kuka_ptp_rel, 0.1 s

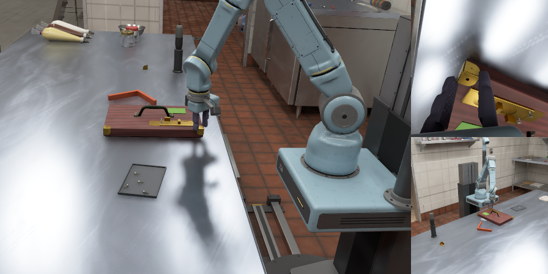R joints 17 32 -12 124 5 31 3, 428 -187 43, -2 -1 -100, 77 64 -2, 30. Torso joints 432. Base. Camera 582 1025 586, -14 -89 -43, -99 12 7

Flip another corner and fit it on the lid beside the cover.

PTP_REL {A1 -0.05, A2 -0.06, A3 -0.06, A4 0.05, A5 0.01, A6 -0.14, A7 0.11}
GRIP(44.0)
